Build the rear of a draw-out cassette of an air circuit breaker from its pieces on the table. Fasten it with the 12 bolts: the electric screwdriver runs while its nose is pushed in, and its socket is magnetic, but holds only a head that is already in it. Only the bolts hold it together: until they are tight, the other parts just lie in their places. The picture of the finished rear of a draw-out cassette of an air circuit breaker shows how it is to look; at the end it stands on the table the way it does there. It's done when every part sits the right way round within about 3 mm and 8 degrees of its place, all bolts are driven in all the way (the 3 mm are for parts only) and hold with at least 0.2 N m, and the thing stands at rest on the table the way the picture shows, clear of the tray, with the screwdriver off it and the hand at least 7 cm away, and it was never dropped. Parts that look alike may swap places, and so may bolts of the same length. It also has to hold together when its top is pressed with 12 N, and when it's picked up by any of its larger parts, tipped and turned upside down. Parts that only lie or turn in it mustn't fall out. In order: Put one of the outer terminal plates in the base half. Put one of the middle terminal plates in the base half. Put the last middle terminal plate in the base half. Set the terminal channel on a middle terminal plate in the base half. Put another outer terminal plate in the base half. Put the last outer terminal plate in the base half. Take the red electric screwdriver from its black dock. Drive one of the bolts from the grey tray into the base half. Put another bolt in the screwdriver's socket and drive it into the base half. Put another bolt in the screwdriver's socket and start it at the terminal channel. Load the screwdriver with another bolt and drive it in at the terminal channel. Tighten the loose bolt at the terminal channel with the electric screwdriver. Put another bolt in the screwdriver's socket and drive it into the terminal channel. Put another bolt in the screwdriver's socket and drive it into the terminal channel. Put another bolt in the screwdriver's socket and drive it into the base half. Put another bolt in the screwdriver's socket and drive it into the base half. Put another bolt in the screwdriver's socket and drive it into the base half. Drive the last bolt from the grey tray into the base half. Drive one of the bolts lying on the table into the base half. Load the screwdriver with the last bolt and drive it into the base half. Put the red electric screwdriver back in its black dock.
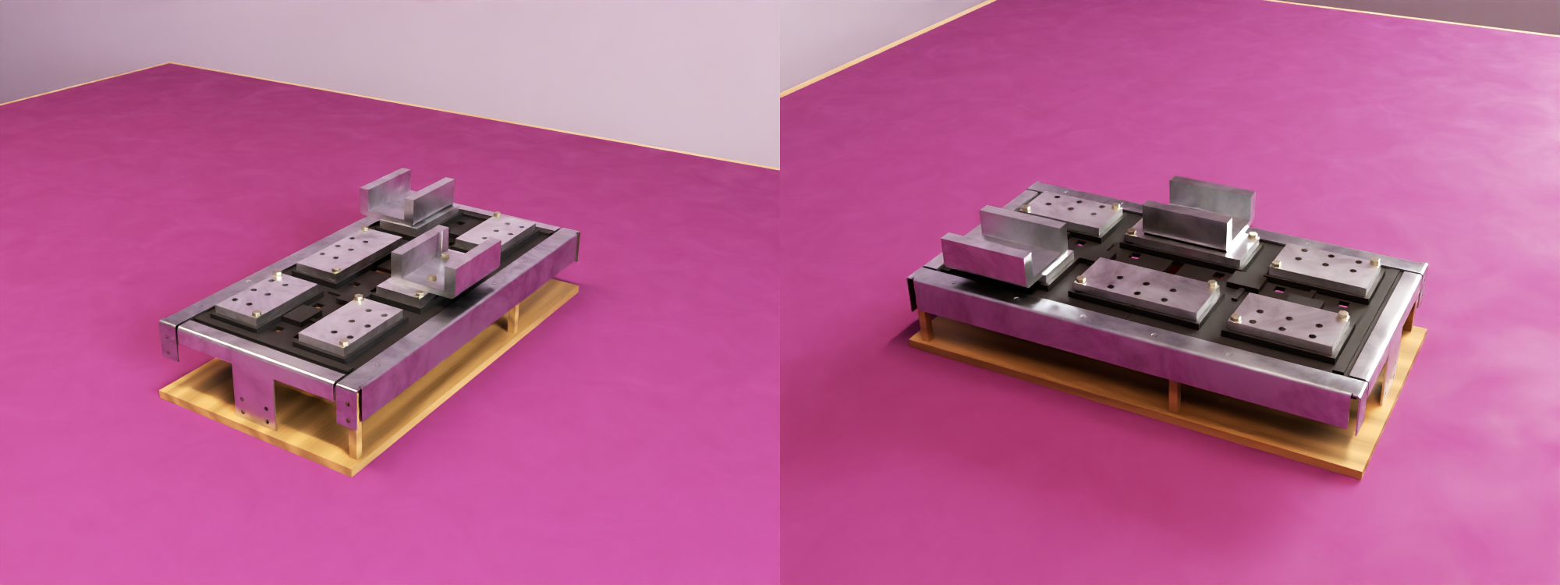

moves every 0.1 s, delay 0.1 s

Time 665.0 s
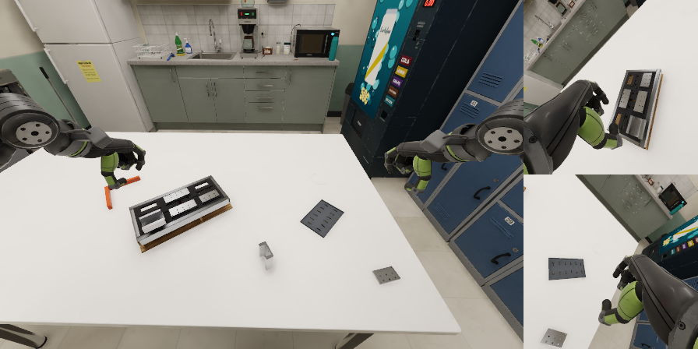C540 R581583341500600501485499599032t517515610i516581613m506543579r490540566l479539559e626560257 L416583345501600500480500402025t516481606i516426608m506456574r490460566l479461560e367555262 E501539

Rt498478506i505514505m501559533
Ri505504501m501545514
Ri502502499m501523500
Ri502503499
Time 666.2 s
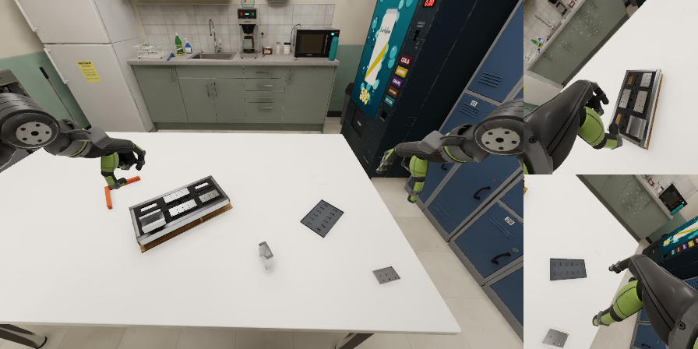C540 R578583340500600501484499599092t515493624i523598627m506602625r490540566l479539559e626560258 L416583345501600500480500402025t516481606i516426608m506456574r490460566l479461560e367555262 E501539

R456511490500495500500t501530500i499487502m500486500l501500497
R452514489500495500500t502536495i499482502m500482499r500500497
R453516490500495500500t502529492i499483499m500484497r500500497l501501498
R453519490500495500500t499477499i501504497m500504499r500500502l500500503
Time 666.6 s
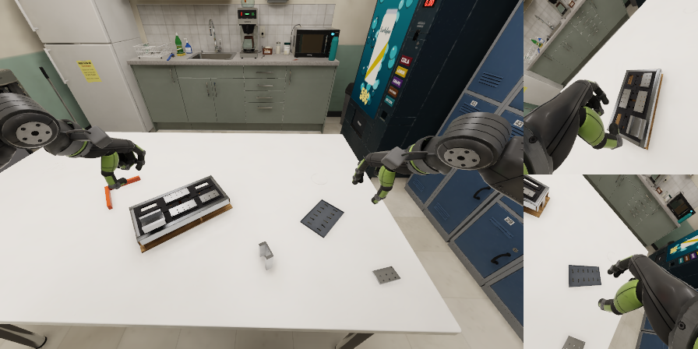C540 R560588336500600501477499597047t516525625i523587628m506588626r490540563l479539556e622563266 L416583345501600500480500402025t516481606i516426608m506456574r490460566l479461560e367555262 E501539

R454521489500496500500t498472502i501505497m500504500r500500502e484509526
R454520488501496500500t498469502i501510498m500508501
R454518489501496501500t499491500i501501500m500500501r500500502
R454519489500496501500t500496500i500502500m500501500
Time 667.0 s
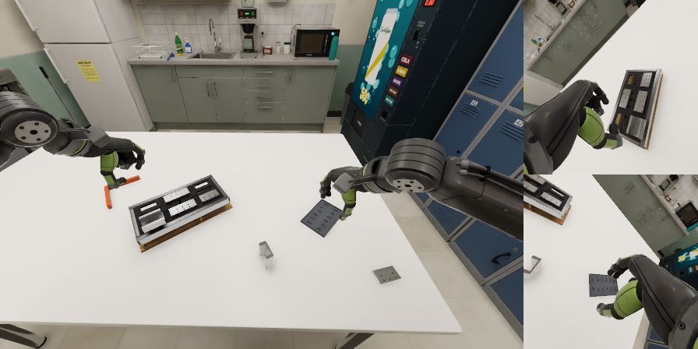C540 R540596332500600501471499596063t515509625i523586625m506587625r490540564l479539559e615566277 L416582345501600500480500402025t516481606i516426608m506456574r490460566l479461560e367555262 E501539

R455521489500495500500i500501500
R456523489500495500500
R456524489500496500500
R457526490500496500500
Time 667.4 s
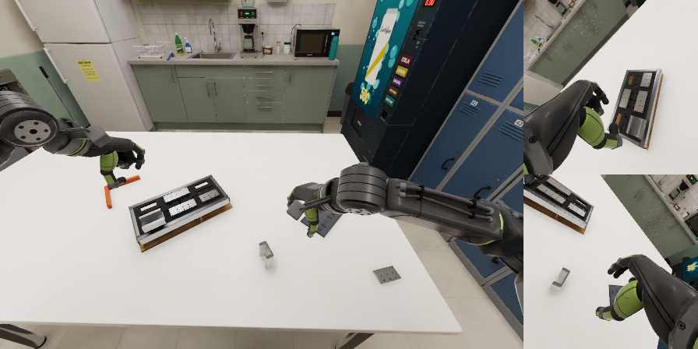C540 R520606328499600501464499593068t515505625i523588625m506588625r490540566l479539559e603573289 L416582345501600500480500402025t516481606i516426608m506456574r490460566l479461560e367555262 E501539

R460526491500495500500e468516516
R468523492500496501500
R477518494501497501500
R488512496
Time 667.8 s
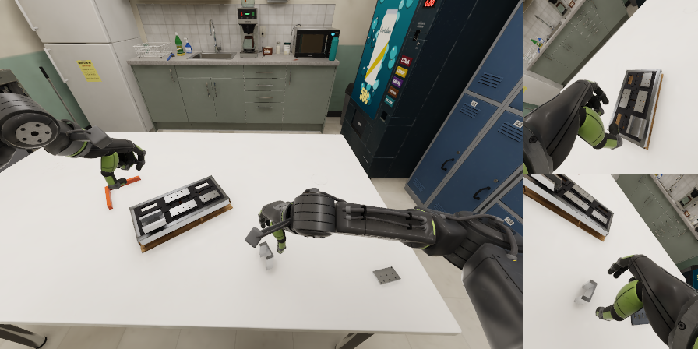C540 R503618325499600500458499591068t515505625i523588625m506588625r490540566l479539559e590581297 L416583345501600500480500402025t516481606i516426608m506456574r490460566l479461560e368555261 E501539

R496504498
R500501499
hold
hold
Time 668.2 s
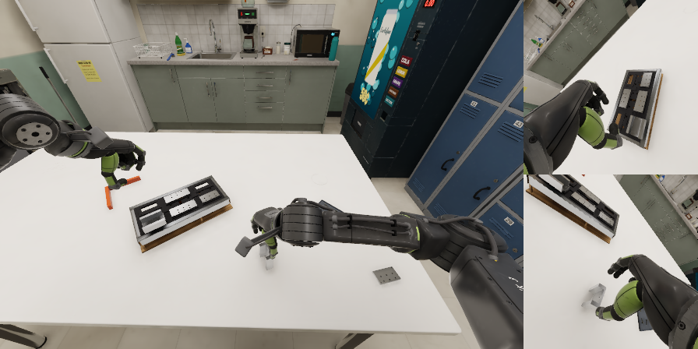C540 R499621324499600501457499590068t515505625i523588625m506588625r490540566l479539559e587584297 L416583345501600500480500402025t516481606i516426608m506456574r490460566l479461560e367555262 E501539

hold
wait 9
R501502499
R501507498
R501513497
